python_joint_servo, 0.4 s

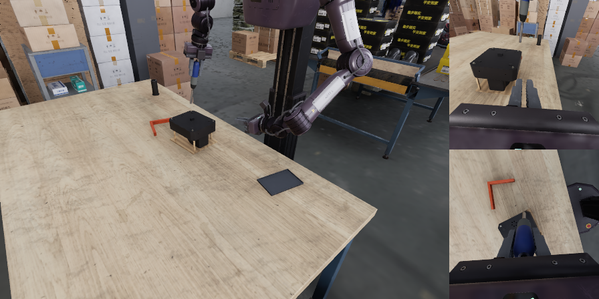R joints 104 29 -124 125 -72 -10 -72, 360 -158 1058, 10 -19 -98, -95 26 -15, 30. L joints -11 30 -19 76 -63 26 162, 306 79 902, 17 -96 -21, -99 -17 0, 7. Torso joints 921. Base. Camera 962 785 1394, -53 -64 -55, -78 63 1
right.servo_j([1.816, 0.500, -2.162, 2.174, -1.251, -0.174, -1.252])
right.gripper.move(0.030)
left.servo_j([-0.190, 0.528, -0.332, 1.327, -1.107, 0.457, 2.824])
left.gripper.move(0.007)
torso.move(0.921)
base.move(0.000, 0.000, 0.000)

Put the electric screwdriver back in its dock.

right.servo_j([1.925, 0.899, -2.298, 2.288, -1.214, -0.245, -1.452])
right.gripper.move(0.000)
left.servo_j([-0.187, 0.527, -0.335, 1.321, -1.107, 0.458, 2.821])
left.gripper.move(0.009)
torso.move(0.922)
